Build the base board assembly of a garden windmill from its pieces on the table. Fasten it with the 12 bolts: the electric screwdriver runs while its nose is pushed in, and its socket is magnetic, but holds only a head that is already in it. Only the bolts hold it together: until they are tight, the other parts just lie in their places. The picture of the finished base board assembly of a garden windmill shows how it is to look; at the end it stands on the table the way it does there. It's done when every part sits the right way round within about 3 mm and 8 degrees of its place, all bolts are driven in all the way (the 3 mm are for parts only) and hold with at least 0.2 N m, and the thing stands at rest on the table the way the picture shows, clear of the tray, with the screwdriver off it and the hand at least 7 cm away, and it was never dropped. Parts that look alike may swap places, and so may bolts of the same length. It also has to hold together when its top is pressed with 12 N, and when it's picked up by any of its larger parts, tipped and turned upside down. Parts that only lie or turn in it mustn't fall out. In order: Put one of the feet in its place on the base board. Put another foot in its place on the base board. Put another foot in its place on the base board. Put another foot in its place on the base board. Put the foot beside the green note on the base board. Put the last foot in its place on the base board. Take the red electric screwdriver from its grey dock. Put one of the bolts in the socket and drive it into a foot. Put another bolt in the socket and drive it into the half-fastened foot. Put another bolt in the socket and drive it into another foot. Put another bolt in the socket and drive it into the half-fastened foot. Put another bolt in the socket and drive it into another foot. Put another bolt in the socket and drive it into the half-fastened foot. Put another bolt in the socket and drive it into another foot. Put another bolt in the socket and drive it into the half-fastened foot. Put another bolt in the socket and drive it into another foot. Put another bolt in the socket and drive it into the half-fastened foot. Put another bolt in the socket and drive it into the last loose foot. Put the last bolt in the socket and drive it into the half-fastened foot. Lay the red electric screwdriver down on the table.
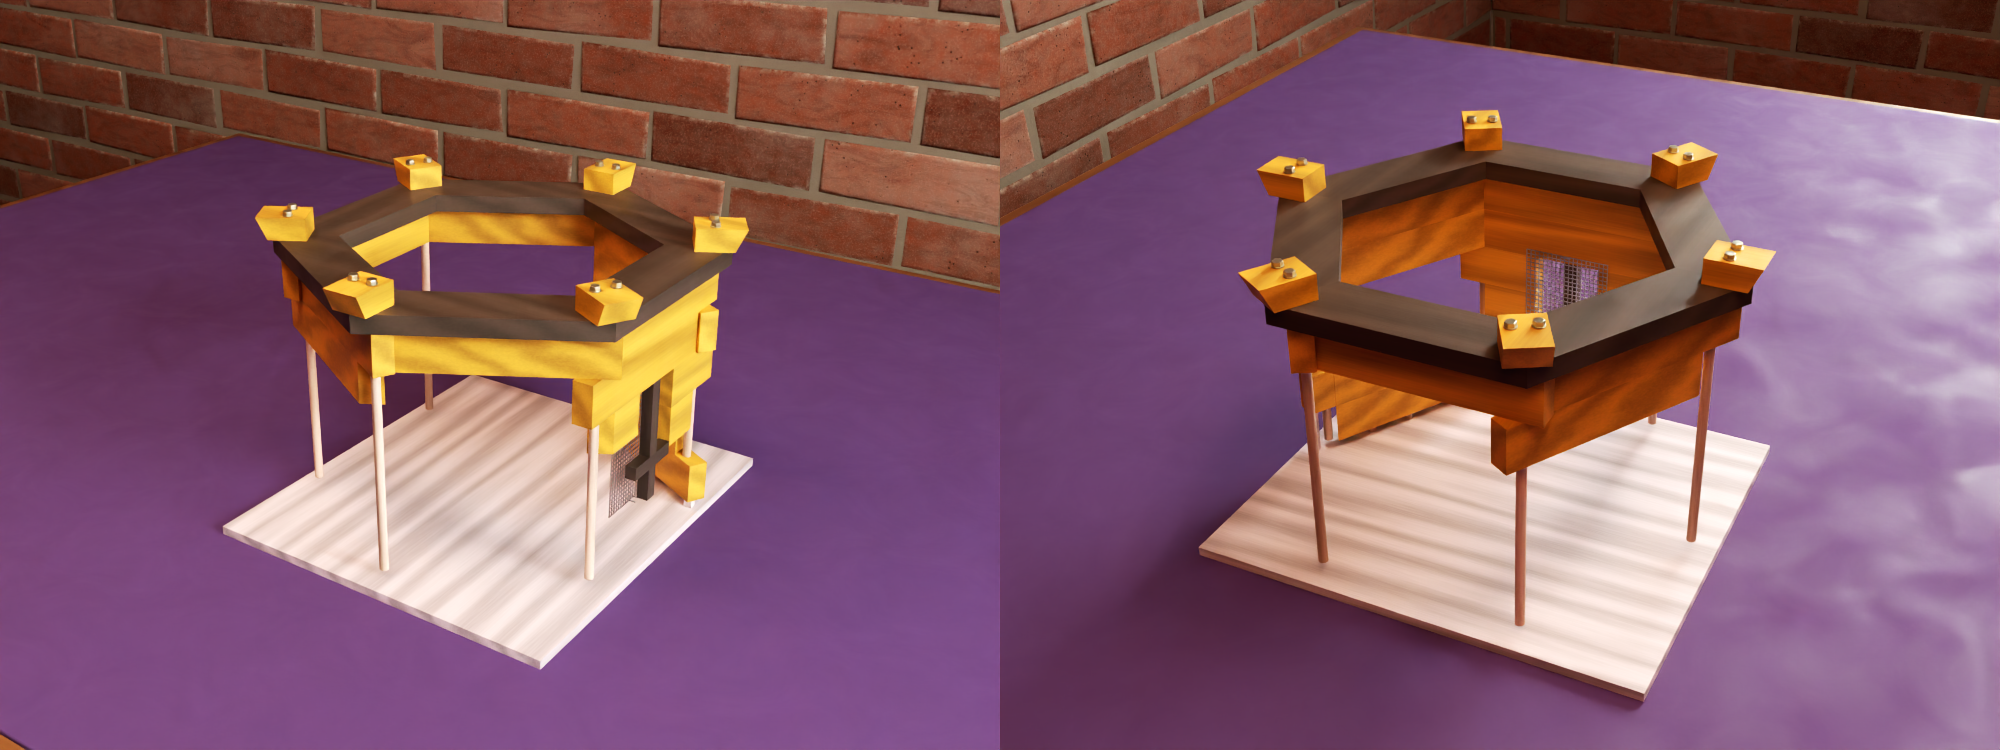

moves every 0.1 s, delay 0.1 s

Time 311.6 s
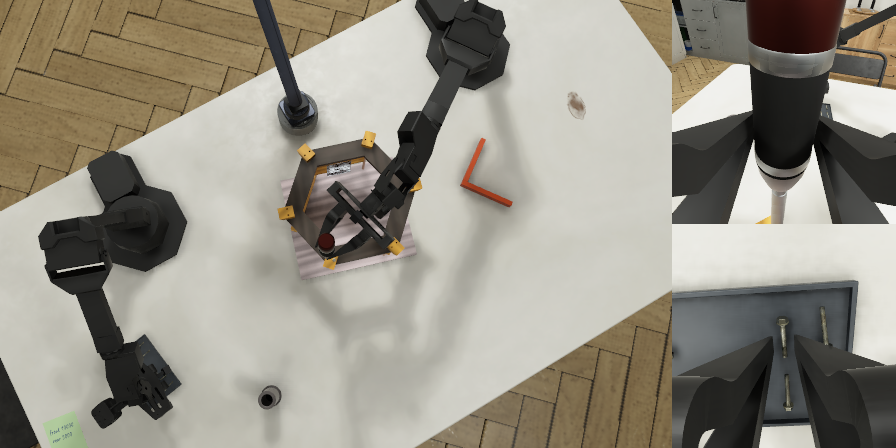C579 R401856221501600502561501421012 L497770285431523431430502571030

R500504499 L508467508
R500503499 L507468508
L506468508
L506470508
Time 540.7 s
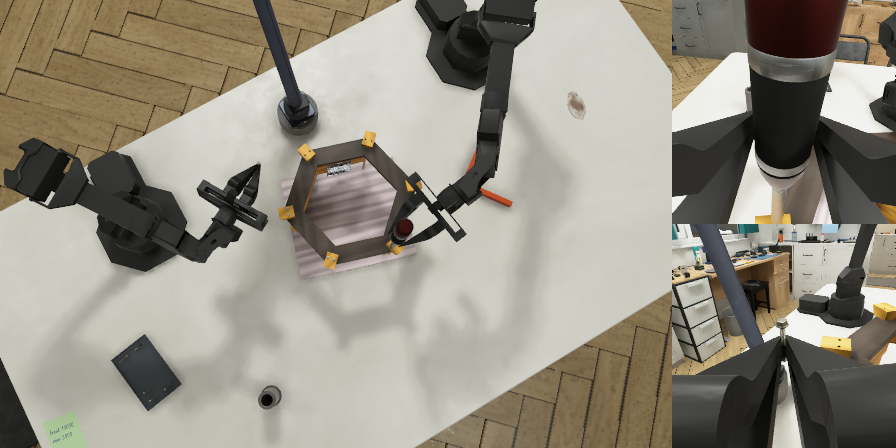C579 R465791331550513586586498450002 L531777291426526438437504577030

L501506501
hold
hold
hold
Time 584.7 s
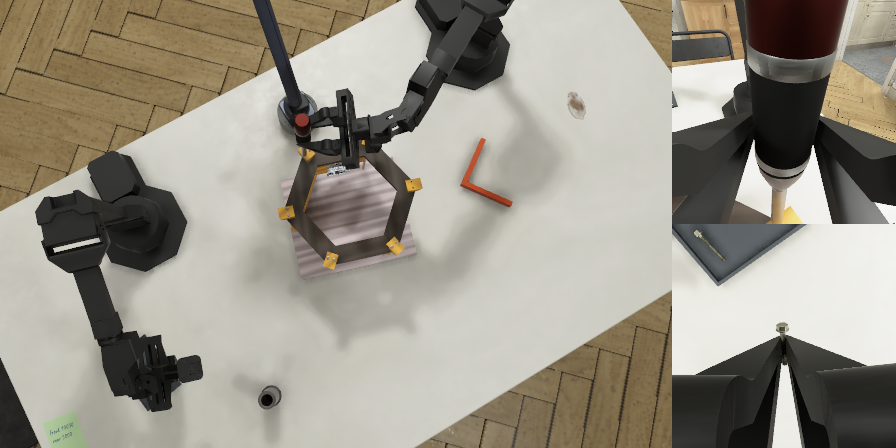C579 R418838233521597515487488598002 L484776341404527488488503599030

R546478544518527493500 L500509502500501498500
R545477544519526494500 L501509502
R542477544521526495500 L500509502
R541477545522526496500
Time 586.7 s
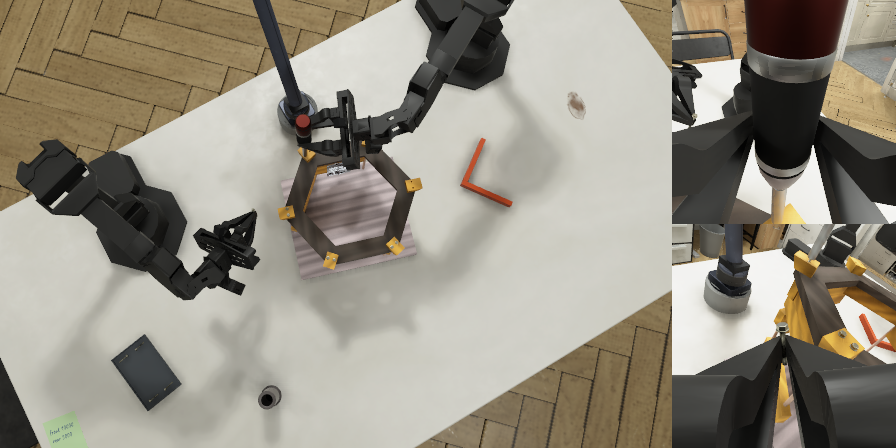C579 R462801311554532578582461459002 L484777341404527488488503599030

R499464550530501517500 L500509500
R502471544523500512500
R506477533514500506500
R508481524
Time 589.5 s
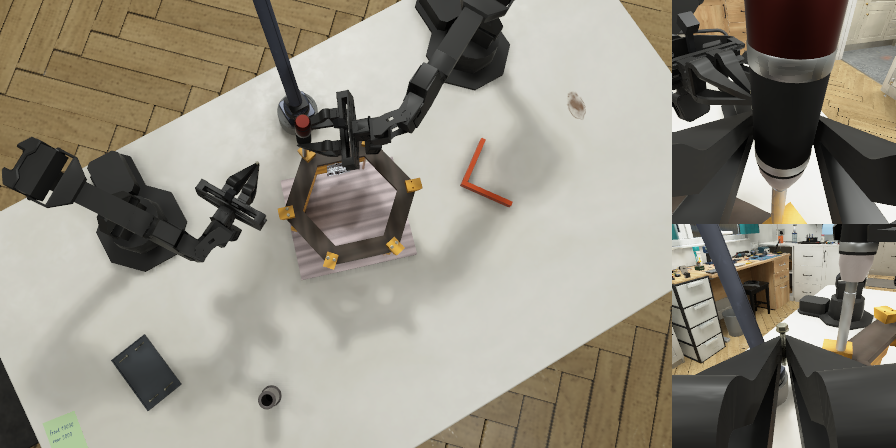C579 R464790332550513586587498450002 L484778341405527488488503599030

hold
hold
hold
hold
L500508500
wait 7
L499499501499500499500
L498481503497498501500
L497469504496497502500
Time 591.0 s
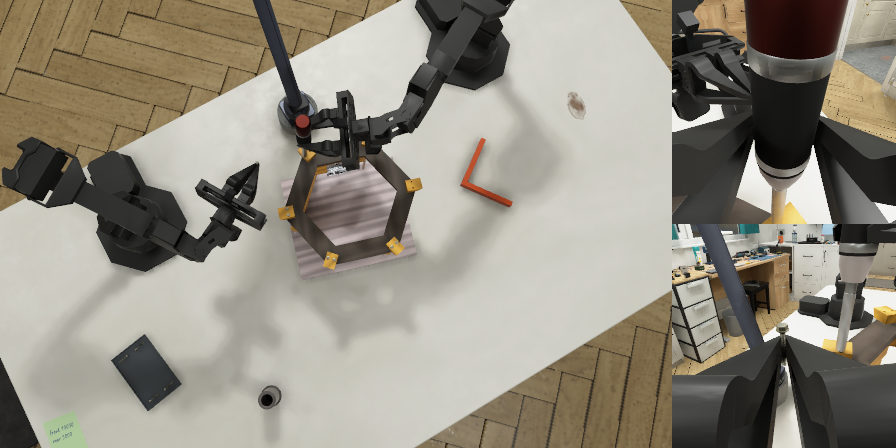C579 R464790332550513586587498450002 L484778341405527488488503599030

L498467505
L499467506494500503500
L501465507
L502462507
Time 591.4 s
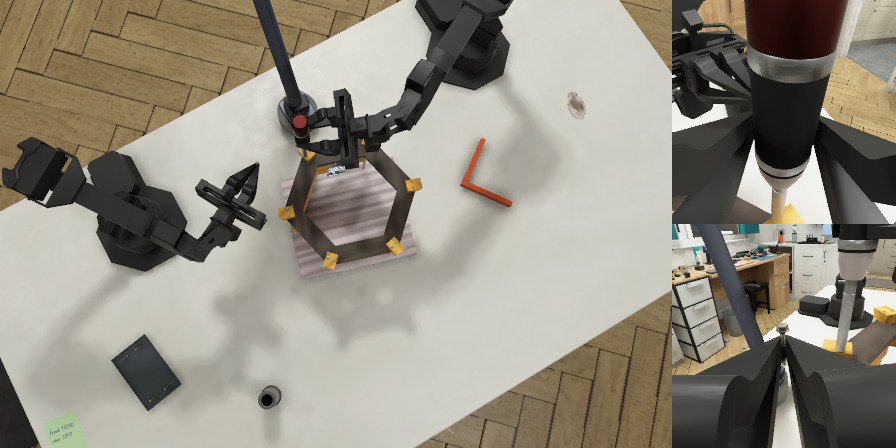C579 R464790332550513586587498450002 L483777341406530486486503599030

L502459508
L503457508
L503456509
L503455509495501505500
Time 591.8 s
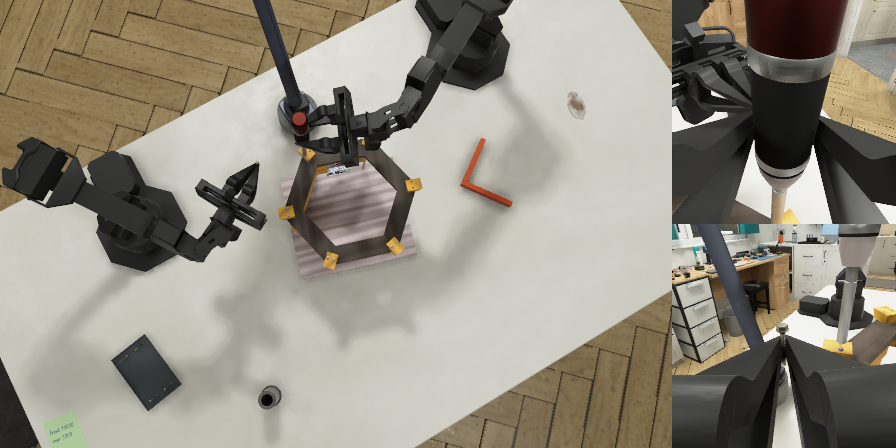C579 R464790332550512586587498450002 L483774341405529486486503599030

L503456509
L503459508
hold
hold
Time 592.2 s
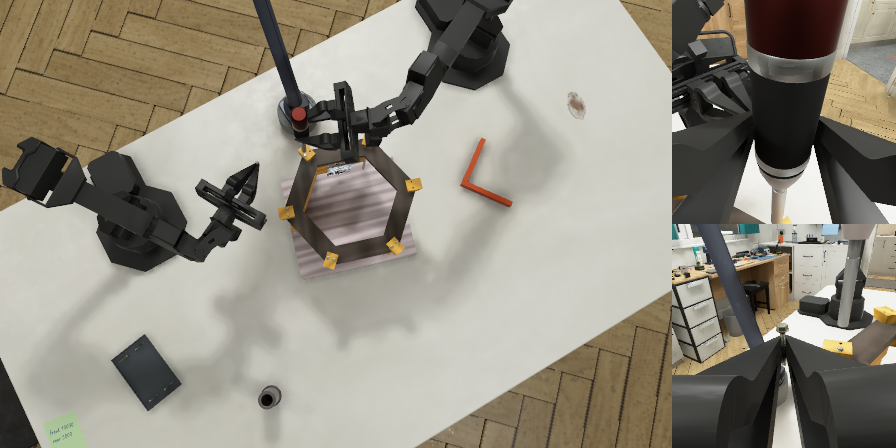C579 R464790332550512586587498450002 L483769342405528486486503599030

hold
hold
hold
hold
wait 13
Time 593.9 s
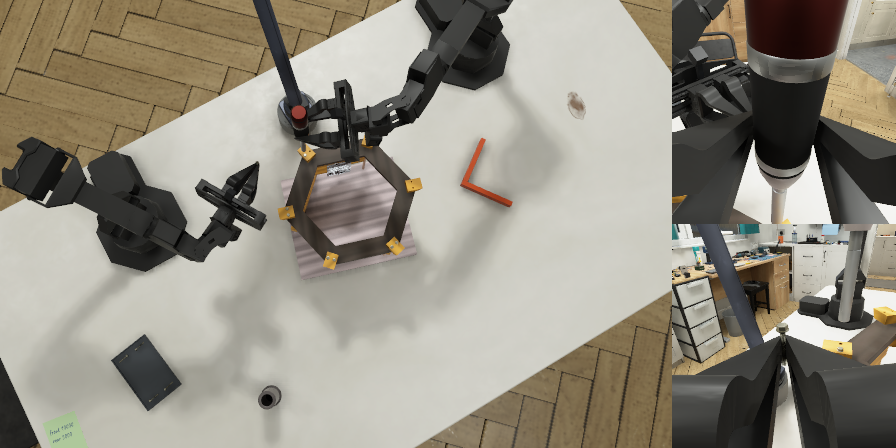C579 R464789332550512586587497450002 L483768342405528486487504599030

hold
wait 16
R500493501500504498500 L501473505
R500495502501512498500 L497471501497500503500
R499497503501517498500 L490467494498499502500
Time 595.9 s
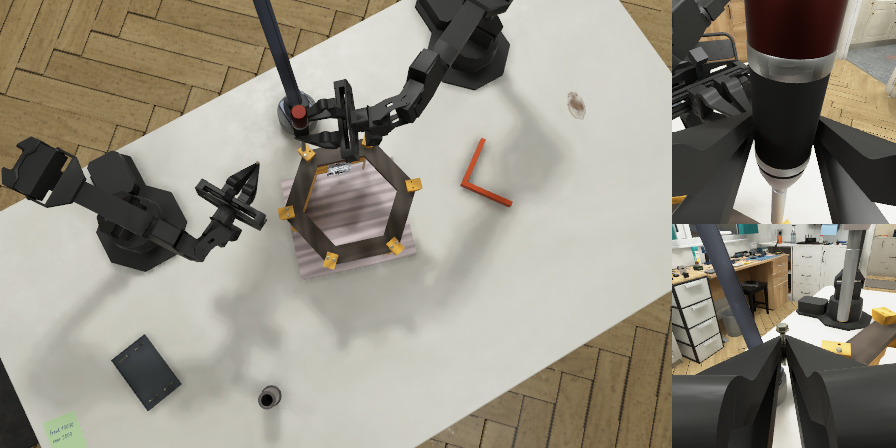C579 R464789331552512585586497448002 L483767342405528486486504599030

R499498502501518499500 L481465486499497501500
R499498500501514499500 L474466479499495500500
L470462475498493501500
L468460474497491502500
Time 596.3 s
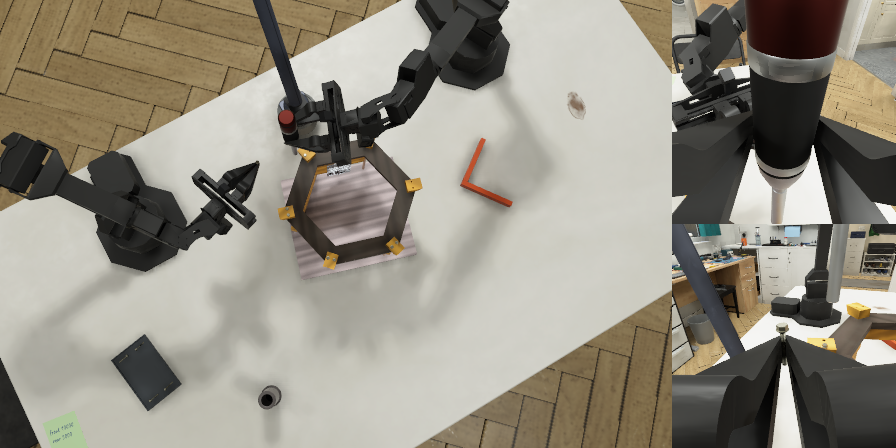C579 R464790332566512574575497434002 L477760336406530483483502598030

L469462475496489503500
R499495501501501499500 L470466480496489504500
L472472488496489506500
L478475498495491507500
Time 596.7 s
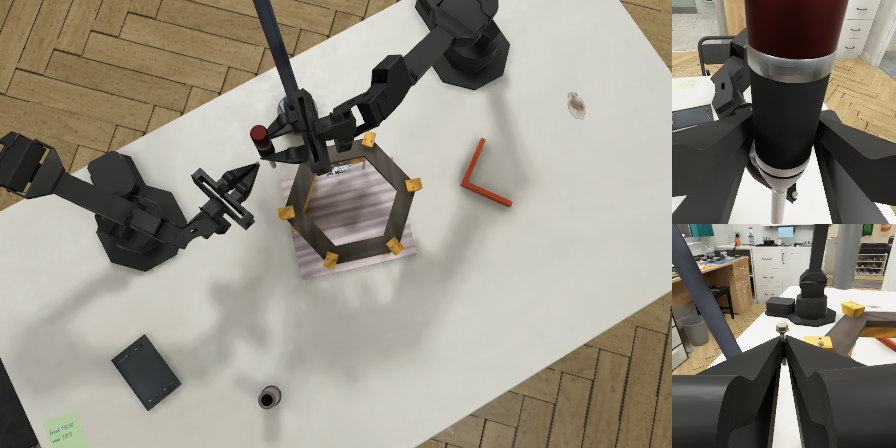C579 R464790331567512573574498433002 L467754328409529472471501596030

L489473508
L498471514494497506500
L504475513
L508475512496499505500
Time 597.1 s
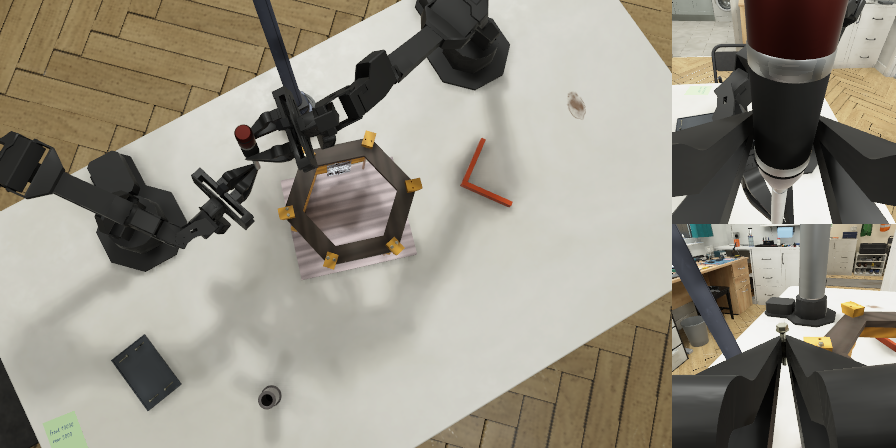C579 R464790331567512573574498433002 L461754328410527466465502594030

L509470513
L509469513
L508469514
hold
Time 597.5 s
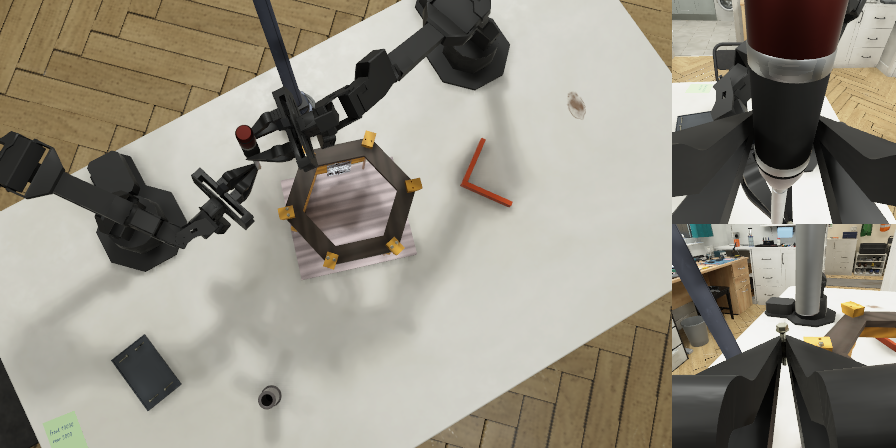C579 R464790331567512573574498433002 L461755329410527465465502594030

hold
hold
hold
hold
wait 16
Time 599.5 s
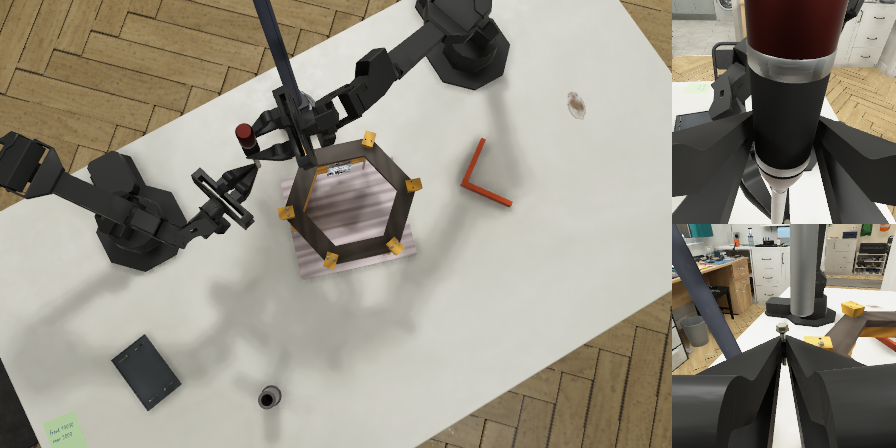C579 R464790332567512573574498432002 L461755329410527465465502594030

hold
hold
hold
hold
hold
hold
hold
hold
hold
L507468510
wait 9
L507469511
L506470513
L505471514
L505471515496500505500
L505470514
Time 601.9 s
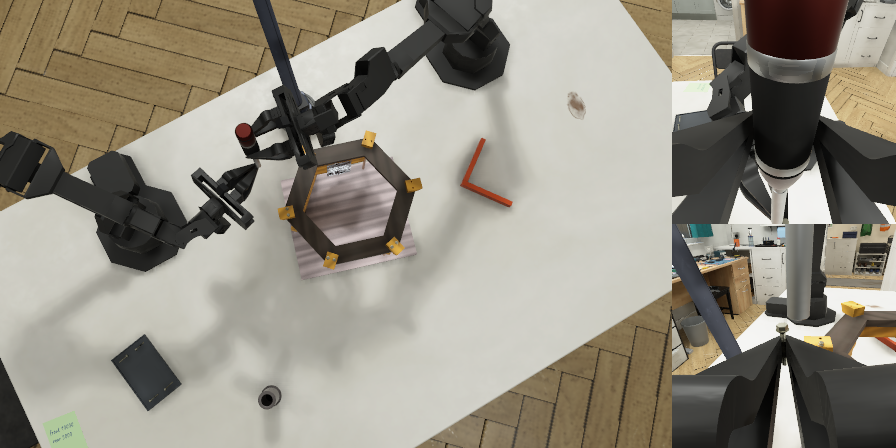C579 R464790332567512573574498432002 L461756330410527465465502593030

L506471513
L507471511
L508472510
L508472510
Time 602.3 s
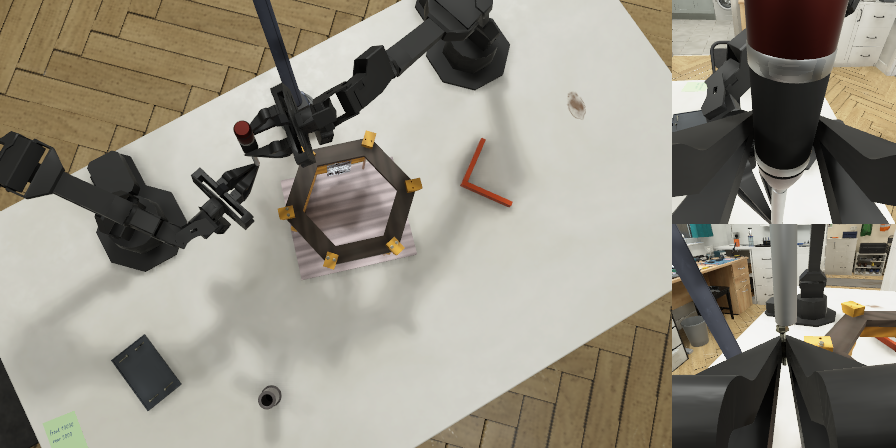C579 R464790332567512573574498432002 L460757331410527465465502594030

L507471509
L507471509
L506472510
L505472510
R500495501 L505472511
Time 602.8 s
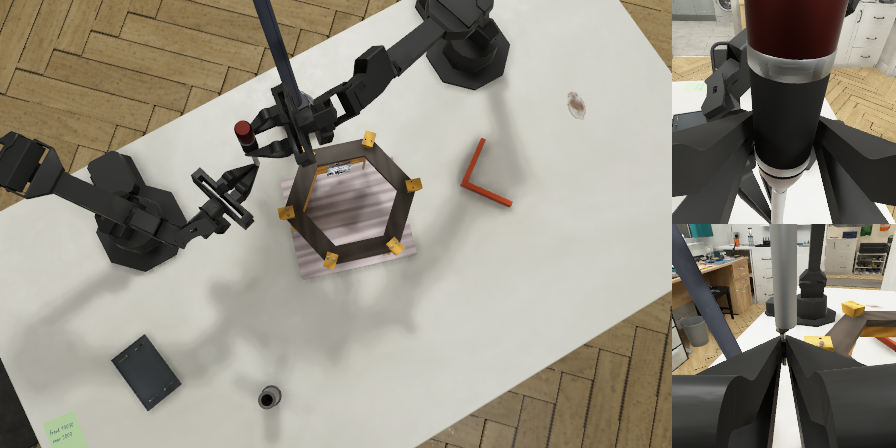C579 R464790332567512573574498432002 L460758331410526465464502593030

L505473511
L505473511
L505473511
L504473511
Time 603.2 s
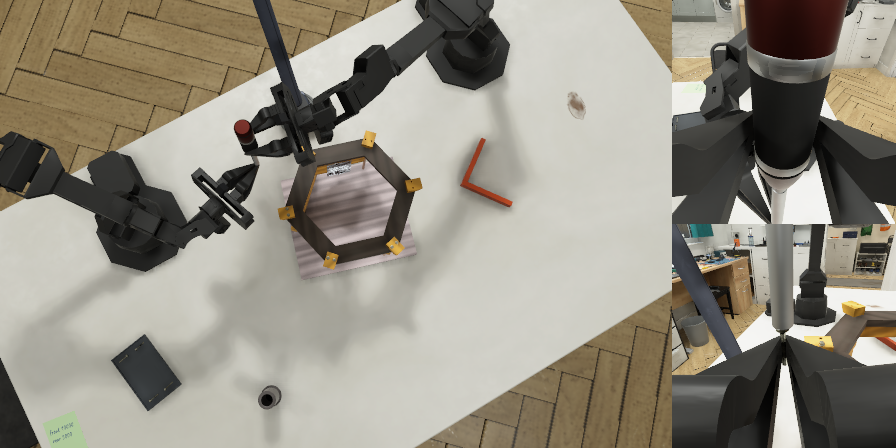C579 R464790332567512573574498433002 L460758332410526465464503593030

hold
L505474510
L506475510
L507476510
L507477510
L506477509
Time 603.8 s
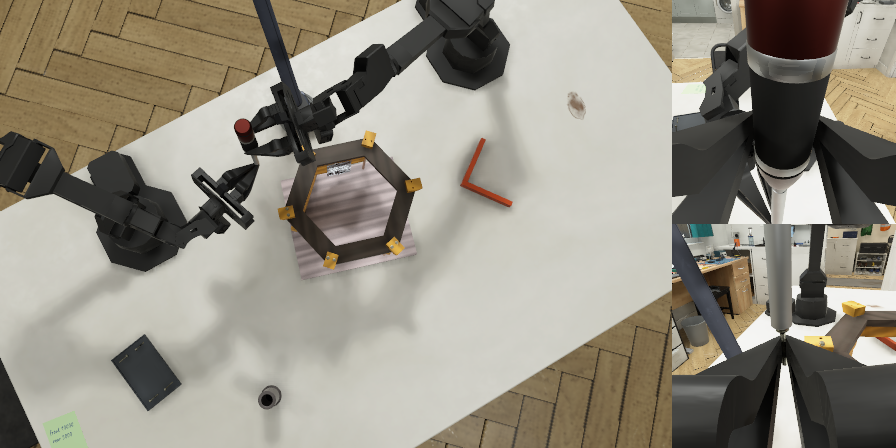C579 R464790332567512573574498433002 L460758332410526465464503593030

hold
hold
hold
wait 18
R500495500501500498515
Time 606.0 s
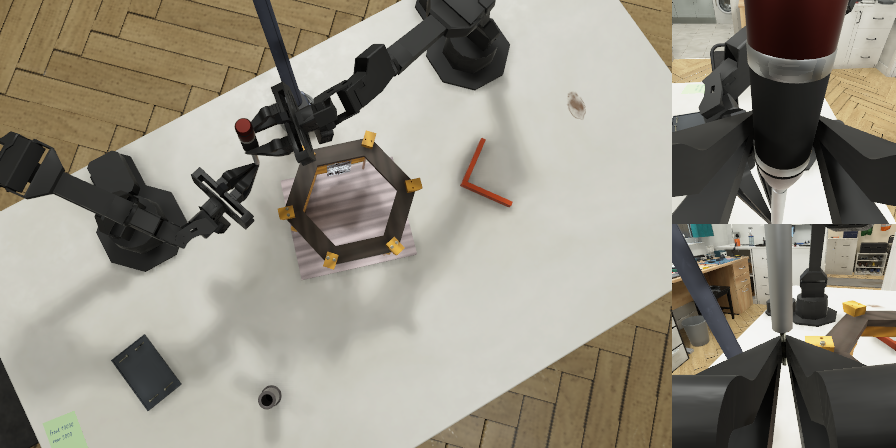C579 R464790332567512573574498433002 L460758332410526465465503593030

R500495500501500498514 L506473509
R499495501 L507469509496500505500
L507467510
hold
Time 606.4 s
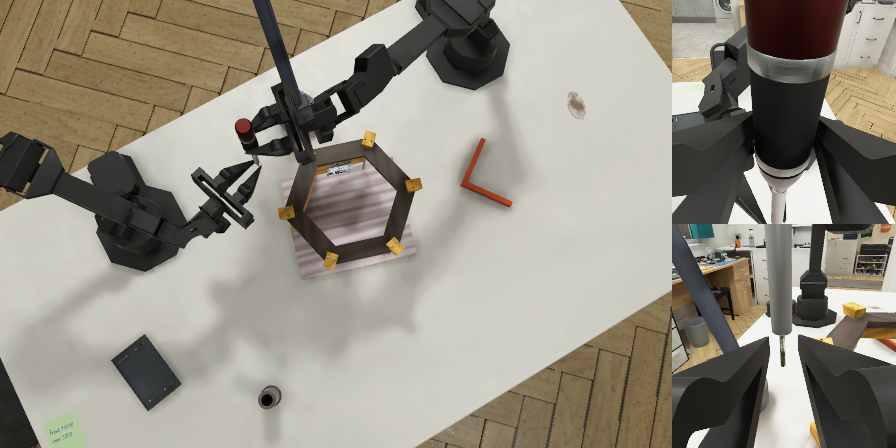C579 R464790332567511573574498433016 L460759332410526465465503593030

R497496500500500499500
R494496497
R491495495
R491495493500500499495
R490496489497500498500 L508467509
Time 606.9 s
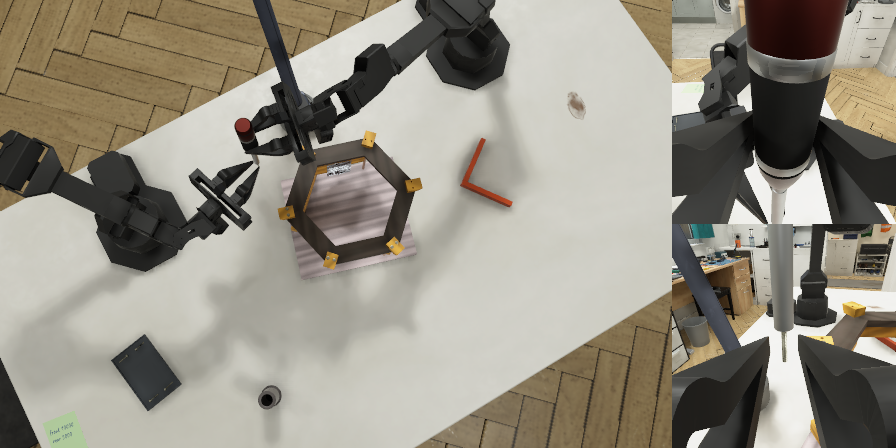C579 R463790331567511573574498433015 L460758332410526465465503593030

R489498483494500496497
R490505472484500491500
R492515463472500486505
R495524456461499483500
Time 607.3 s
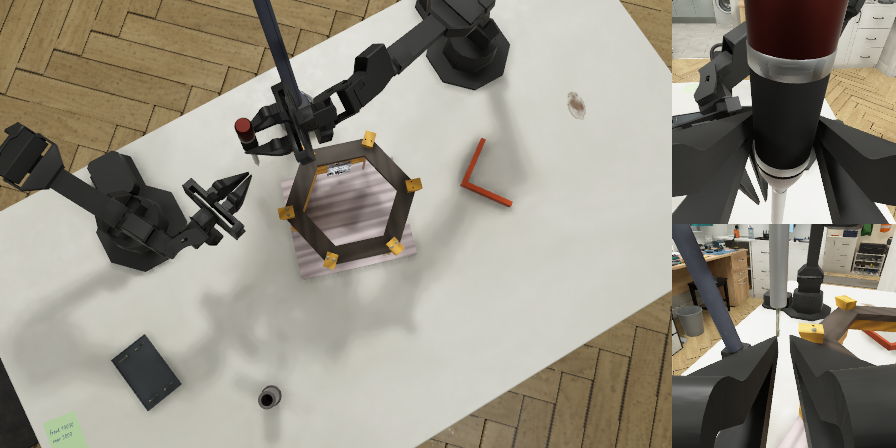C579 R459791325568516572574488433007 L460758332410526465465503593030

R496529451455497483500
R495532449453495484500
R492533448452492486500
R489533447452489487500
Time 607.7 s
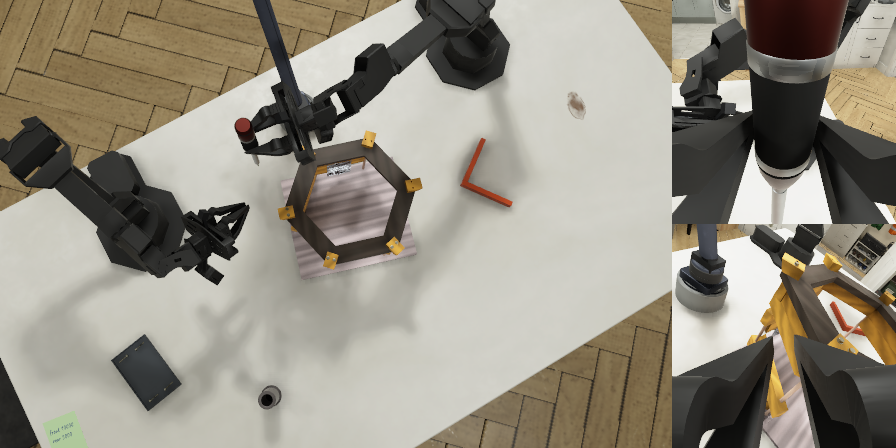C579 R457802310570536562569445454012 L460758332410526465465503593030

R486533446452486489500
R483533445452483491500
R480533446453480493500
R476531447454477495500
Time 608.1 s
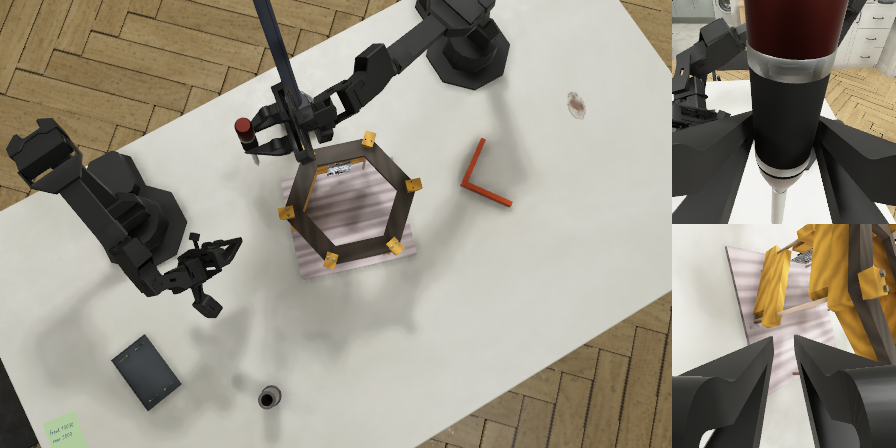C579 R452814294566558548564424503012 L460758333410526465465503593030

R472530446456474497500
R468529445458472499500
R464529445459470501500
R460527446461468503500
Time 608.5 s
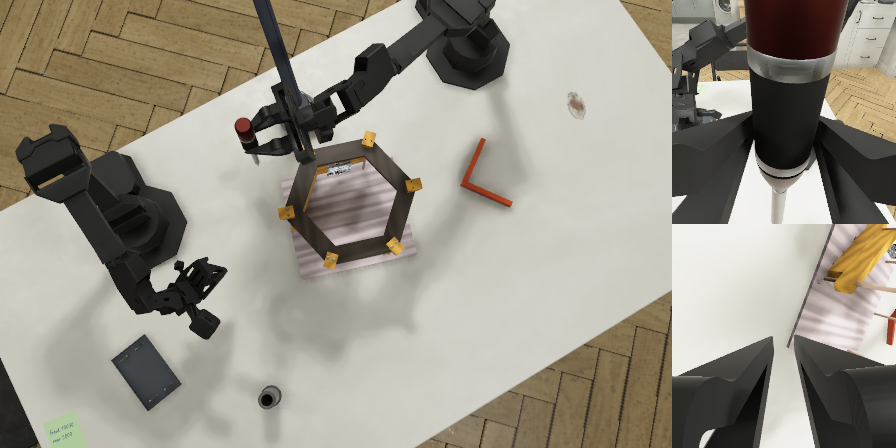C579 R442825278556576534552436557012 L460758333410526465465503593030

R457525447463465504500
R455522449466463506500 L508467507497501504500
R454520450469461508500 L508466504498502503500
R451519453471460510500 L520467511498506501500
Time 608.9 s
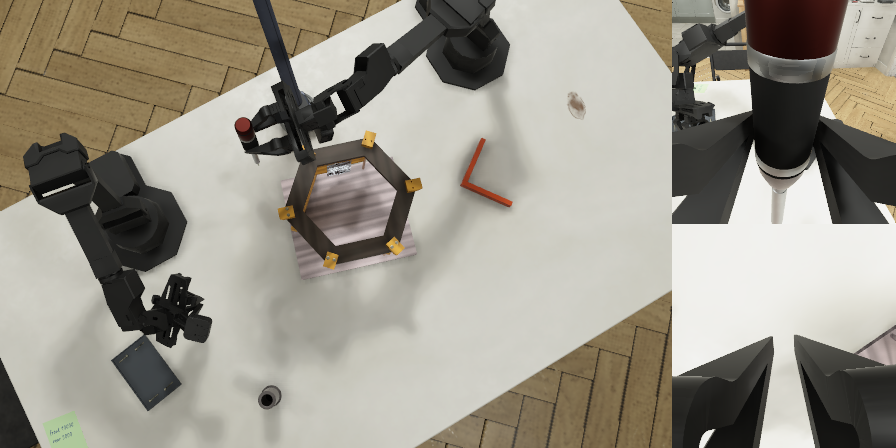C579 R428834263541589521521469593012 L460758333410526466465503594030

R447517455474459511500 L537475521498511500500
R444516457477458512500 L550487530497515500500
R442514460480457513500 L556488536497516503500
R445514464483459513500 L550492533498513506500
